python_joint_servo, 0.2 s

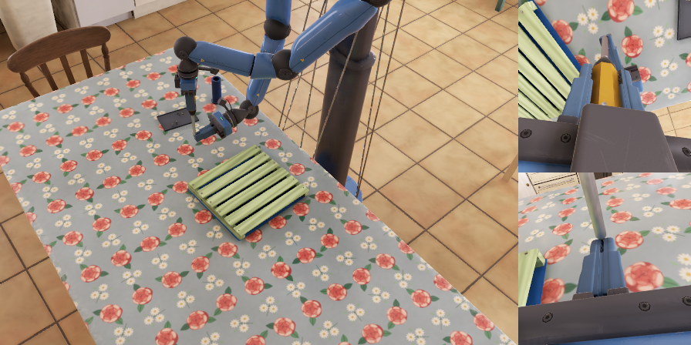R joints -26 -9 58 -129 -42 -36, 473 -147 90, 98 -8 -18, -9 -100 0, 2. L joints -42 33 69 0 -102 8, 486 -149 252, 0 0 -100, -56 -83 0, 29. Torso joints 826. Base. Camera 1132 1090 1414, -41 -54 -74, -81 59 2
right.servo_j([-0.458, -0.154, 1.008, -2.254, -0.727, -0.628])
right.gripper.move(0.002)
left.servo_j([-0.733, 0.577, 1.202, -0.002, -1.785, 0.136])
left.gripper.move(0.029)
torso.move(0.826)
base.move(0.000, 0.000, 0.000)

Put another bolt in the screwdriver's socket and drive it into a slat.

right.servo_j([-0.460, -0.154, 1.009, -2.255, -0.731, -0.627])
right.gripper.move(0.000)
left.servo_j([-0.732, 0.577, 1.202, -0.001, -1.785, 0.293])
left.gripper.move(0.000)
